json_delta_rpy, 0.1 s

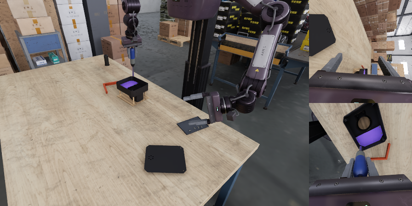R 394 -129 1036, -10 -18 -98, 97 -26 -5, 30. L 495 436 981, 65 -70 -30, 4 -37 93, 96. Base. Camera 962 785 1394, -53 -64 -55, -78 63 1

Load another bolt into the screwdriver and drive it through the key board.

{"right": {"position": {"x": 0.1, "y": -14.8, "z": 10.6}, "rotation": {"roll": 0.6, "pitch": -0.4, "yaw": 0.0}, "grip": 0.00}, "left": {"position": {"x": 8.8, "y": 16.2, "z": 2.7}, "rotation": {"roll": -2.5, "pitch": 2.2, "yaw": 2.4}}}
